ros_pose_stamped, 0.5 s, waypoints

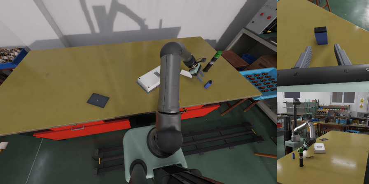R 430 -462 76, -55 -61 -57, -73 68 -2, 52. Base. Camera 2 139 644, 55 -9 -83, -16 -99 0
pose: {position: {x: 0.4304, y: -0.4618, z: 0.0758}, orientation: {x: 0.350, y: -0.815, z: 0.194, w: 0.420}}
gripper: {position: 0.0520}
base: {forward: 0.0000, left: 0.0000, turn_left: 0.000}

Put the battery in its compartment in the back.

pose: {position: {x: 0.3967, y: -0.5038, z: 0.0338}, orientation: {x: 0.359, y: -0.801, z: 0.195, w: 0.437}}
